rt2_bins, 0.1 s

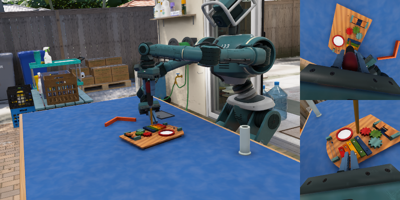R 500 -35 48, 7 82 -57, 100 -8 0, 6. L 545 35 218, 0 0 -100, 34 -94 0, 34. Base. Camera 1083 1354 520, -37 -90 -23, -92 39 -7

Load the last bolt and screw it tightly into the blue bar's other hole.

0 126 115 136 126 127 130 234 128 128 128 128 128 128 254 128 128 128
